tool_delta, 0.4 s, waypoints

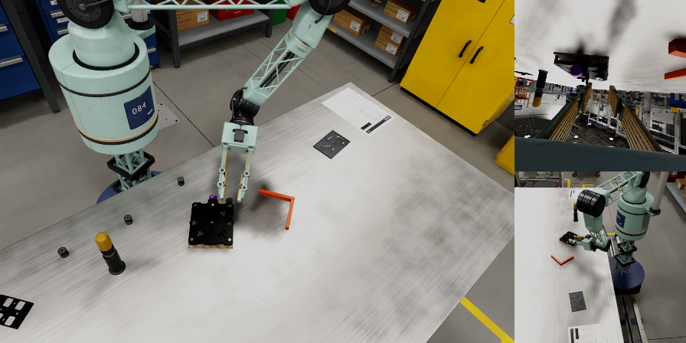R 1 921 671, -9 38 -92, 100 0 -10, 44. Base. Camera 1011, 7 76 64, 100 -9 0

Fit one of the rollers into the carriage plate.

R533496509 B500500500
